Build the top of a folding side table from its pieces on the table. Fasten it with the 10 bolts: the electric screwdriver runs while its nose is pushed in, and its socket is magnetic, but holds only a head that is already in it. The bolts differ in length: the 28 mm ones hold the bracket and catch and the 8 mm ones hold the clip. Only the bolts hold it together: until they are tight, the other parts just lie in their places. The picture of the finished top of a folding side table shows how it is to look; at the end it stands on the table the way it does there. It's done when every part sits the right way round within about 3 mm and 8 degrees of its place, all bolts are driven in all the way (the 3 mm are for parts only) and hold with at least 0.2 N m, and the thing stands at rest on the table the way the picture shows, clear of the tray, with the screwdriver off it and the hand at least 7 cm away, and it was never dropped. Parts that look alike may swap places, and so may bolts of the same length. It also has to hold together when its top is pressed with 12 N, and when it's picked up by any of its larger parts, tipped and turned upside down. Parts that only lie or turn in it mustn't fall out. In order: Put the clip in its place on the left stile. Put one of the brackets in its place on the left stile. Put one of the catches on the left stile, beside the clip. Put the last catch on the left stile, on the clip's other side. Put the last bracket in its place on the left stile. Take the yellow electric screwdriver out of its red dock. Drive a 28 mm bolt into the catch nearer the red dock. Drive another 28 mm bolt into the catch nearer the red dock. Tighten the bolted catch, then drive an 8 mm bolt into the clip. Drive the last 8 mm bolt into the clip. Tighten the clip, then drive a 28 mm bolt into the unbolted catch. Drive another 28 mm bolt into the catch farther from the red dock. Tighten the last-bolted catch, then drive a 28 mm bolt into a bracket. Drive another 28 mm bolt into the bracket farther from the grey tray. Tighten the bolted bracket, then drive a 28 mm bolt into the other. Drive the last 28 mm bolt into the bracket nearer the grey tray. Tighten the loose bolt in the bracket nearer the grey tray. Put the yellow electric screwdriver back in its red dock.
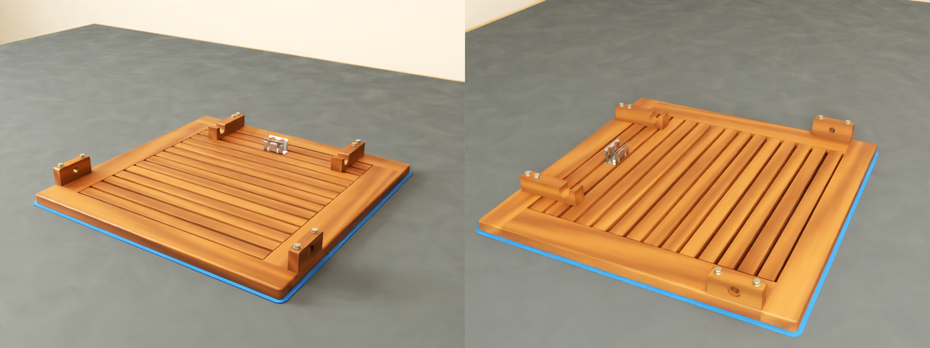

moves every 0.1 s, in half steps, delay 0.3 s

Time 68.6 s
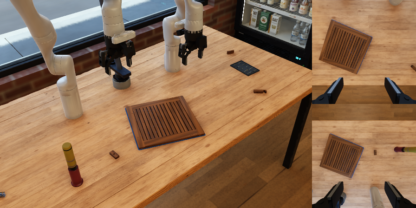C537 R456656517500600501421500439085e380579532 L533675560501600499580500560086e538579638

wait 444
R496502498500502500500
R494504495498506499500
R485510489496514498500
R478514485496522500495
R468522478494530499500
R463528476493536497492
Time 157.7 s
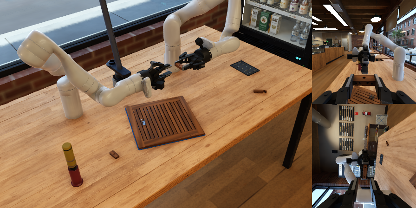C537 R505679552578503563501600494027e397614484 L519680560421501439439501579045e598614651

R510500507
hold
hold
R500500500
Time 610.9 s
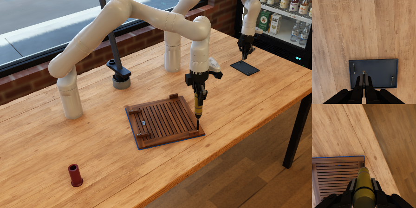C537 R536698519502600499522498402033e459607542 L622735671498600499551500414002e576591665

L485478484496516505500
L480478477493524506500
L475482473492528507500
R500498500 L471486468491532509500
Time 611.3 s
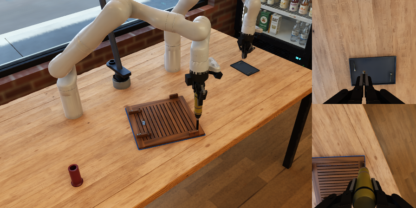C537 R535698519502600499522499402033e459607542 L620732670497600499548500412002e574590665

R500502500 L469488468491534509500
R501502498e499500493 L468490465489536508500
R501502498 L471494464488536507500
L470496466488534507500
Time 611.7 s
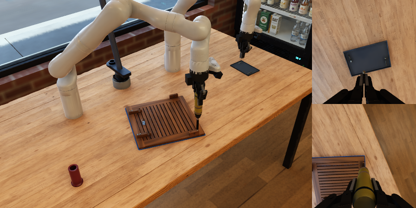C537 R536698519502600499522499402033e459607542 L615728665491599494528497404002e571588668

L469498463486534507500
L466500464486534507500
L466500464486534507500
L467500462484534506500
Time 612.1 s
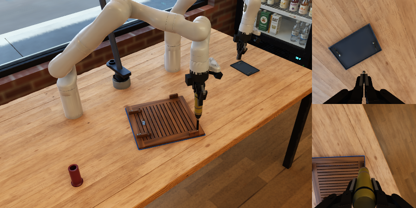C537 R536698519502600499522499402033e459607541 L609727657484598490503490401002e571588670

L471500464483534503500
L471500464483534503500
L470500466483534503500
L469502468483534503500
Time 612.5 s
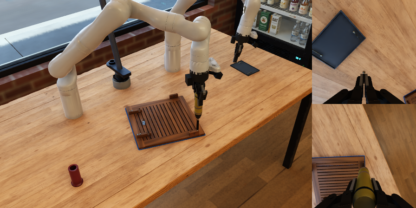C537 R536698519502600499522499402033e459607541 L603727651478596485482481404002e571588673

L468502465483532503500e516512523
L468500465481532502500
L468498465481532502500
L470498466479530501500
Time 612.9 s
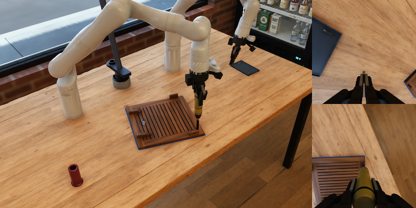C537 R536698519502600499522499402033e459607541 L596727642471593479457468416002e573589676

L471498464479530501500
L470498466479530501500
L470498466479530499500
L469500468479530499500
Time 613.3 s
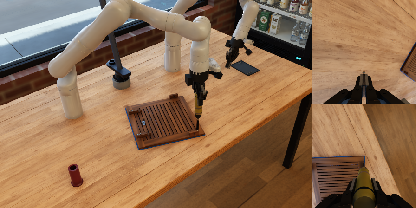C537 R536698519502600499522499402033e459607541 L589727635465590474440457433002e576592680

L467498467478530500500
L468496465476530500500
L470496466477530498500
L470498466475528497500
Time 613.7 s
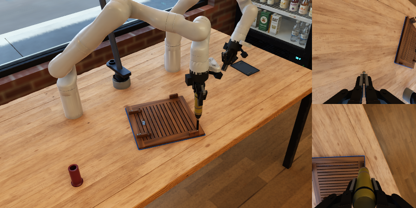C537 R536698519502600499522499402033e459607541 L583727628459586470426449455002e579594683

L470500466475528497500
L472500467475528497500
L472500465475528497500
L469500468475526497500
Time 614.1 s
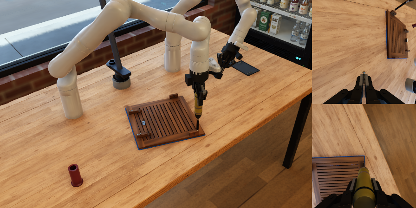C537 R536698519502600499522499402033e459607541 L577726620453581465419445481002e583599687

L467500467473526496500
L468500465473524496500
L471498464473524496500
L471498464473524496500
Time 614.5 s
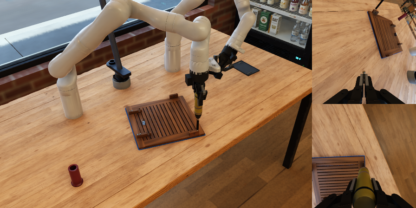C537 R536698519502600499522499402033e459607541 L571726614448576461416446505002e589605690

L472502465472524493500
L470502466472522493500
L470500466472522493500
L471498464469522494500
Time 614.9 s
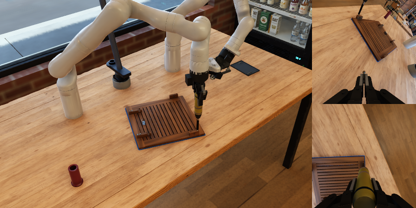C537 R536698519502600499522499402033e459607541 L564726605443569456418453533002e595613693

L469498463470522493500
L468500465470520493500
L468498465470520493500
L470502466469518492500
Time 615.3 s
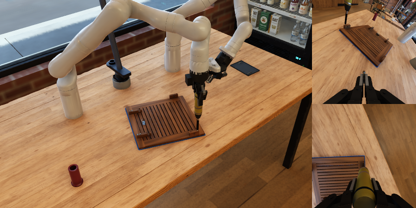C537 R536698519502600499522499402033e459607541 L558726598438563452424466555002e602623695

L470504466469518492500
L472504467472516493500
L474500470477514493500
L478494476482510496500
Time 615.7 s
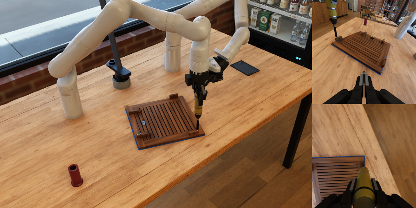C537 R536698519502600499522499402033e459607541 L551727590435556449431485571002e608635696

L483488485488506497500
L489488490494504499500
L495490497
hold
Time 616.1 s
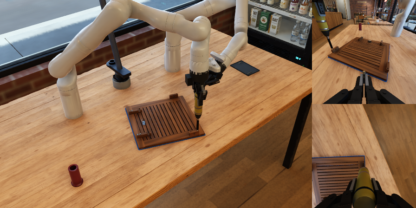C537 R536698519502600499522499402033e459607541 L546726584432550447438499578002e613646694

L500498500
hold
hold
hold
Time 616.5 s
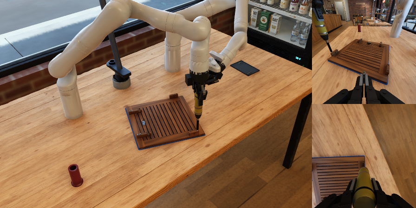C537 R536698519502600499522499402033e459607541 L545724583431549447439500579002e613646694

hold
hold
hold
hold
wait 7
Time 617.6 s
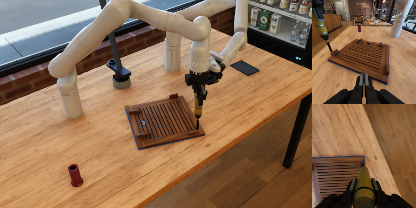C537 R536698519502600499522499402033e459607541 L545724583431549447439500579002e613646694

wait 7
R500504500
R500506500
R500510500
R500514500
R500514500
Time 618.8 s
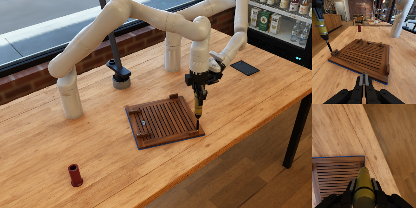C537 R536698519502600499522499402033e459607541 L545724583431549447439500579002e613646694

hold
hold
hold
hold
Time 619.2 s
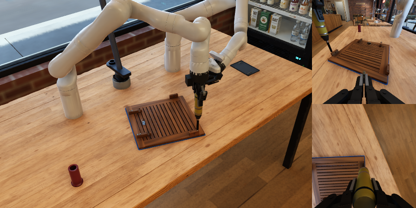C537 R536699519502600499522499402033e459607541 L545724583431549447439500579002e613646694

R499510502
hold
hold
hold
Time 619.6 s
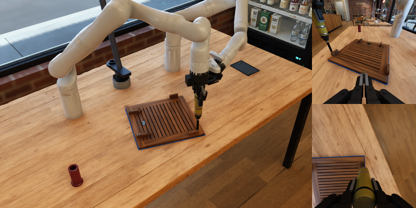C537 R536699519502600499522499402033e459607541 L545724583431549447439500579002e613646694

hold
hold
hold
hold
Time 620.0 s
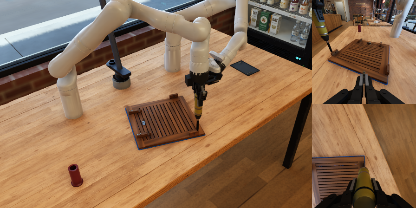C537 R536699519502600499522499402033e459607542 L545724583431549447439500579002e613646694

hold
hold
hold
hold
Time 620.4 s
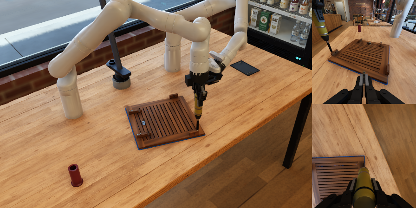C537 R536699519502600499522499402033e459607542 L545724583431549447439500579002e613646694

R498508499
hold
hold
R500508500
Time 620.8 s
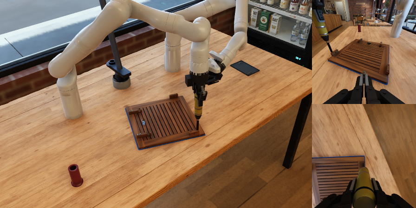C537 R536699519502600499522499402033e459607542 L545724583431549447439500579002e613646694

hold
hold
hold
hold
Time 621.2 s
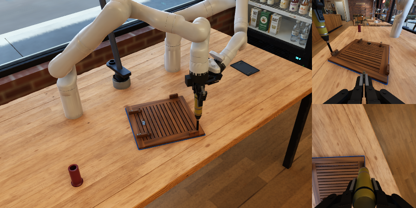C537 R536699519502600499522499402033e459607541 L545724583431549447439500579002e613646694

hold
R500508500
hold
hold
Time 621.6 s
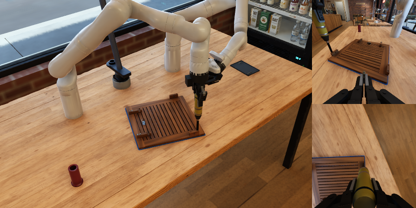C537 R536699519502600499522499402033e459607541 L545724583431549447439500579002e613646694

hold
hold
hold
R500506500
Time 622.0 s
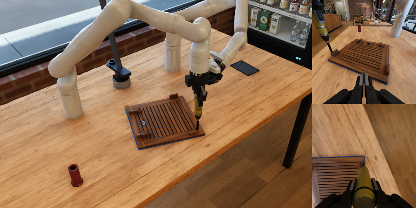C537 R536699519502600499522499402033e459607541 L545724583431549447439500579002e613646694

R500504500
R500502500
R500500500
hold
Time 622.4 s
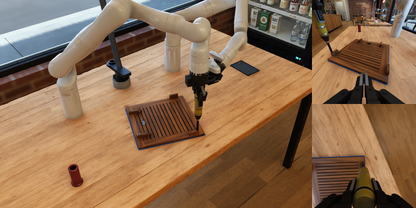C537 R536699519502600499522499402033e459607541 L545724583431549447439500579002e613646694

hold
hold
hold
hold
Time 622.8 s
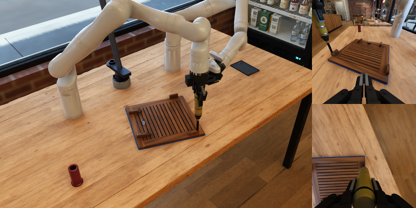C537 R536699519502600499522499402033e459607541 L545724583431549447439500579002e613646694

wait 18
R500498500
R499494502
R501486503
R502470501
R504450502
R502442501
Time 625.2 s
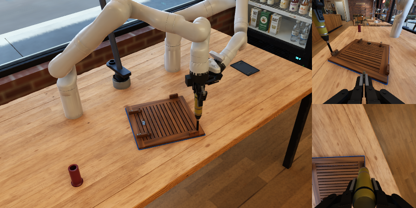C537 R536699519502600499522499402033e459607542 L545724583431549447439500579002e613646694

R497448507501500498500
R494450522503500495500
R491454542506500492500
R487468565510500487500
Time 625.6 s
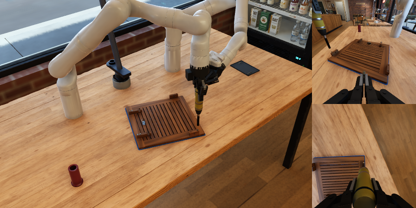C537 R536692519502600499522499402033e459606542 L545724583431549447439500579002e613646694

R485480582514500485500
R484482594515500483500 L500500500501500498500
R481482600516500481500
R479486601516500481500
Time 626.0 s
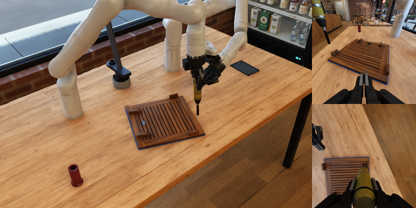C537 R534683527508600503522501402033e452599545 L545724583431549447439500579002e613646694

R478488593516500481500e433460510
R481488591515498483500
R484490581514500485500
R490498568512500488500
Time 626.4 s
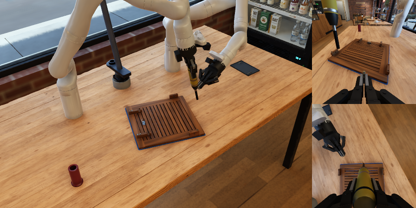C537 R530680547521597514522509403033e437588550 L545724583432550447439501579002e613646694

R495506548509500491500
R500512529
R501514516
R503512508
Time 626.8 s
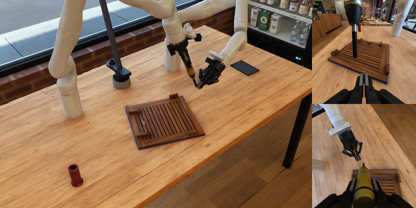C537 R527679565532592523524516404033e427582553 L545724583432550447439501579002e613646694

R503508504503500499500
R502502501 L500498500
hold
hold
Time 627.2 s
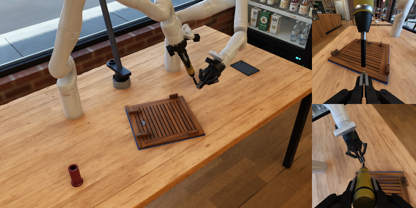C537 R527683569533591525524517404033e427582553 L545724583432550447439500579002e613645694

hold
hold
hold
hold
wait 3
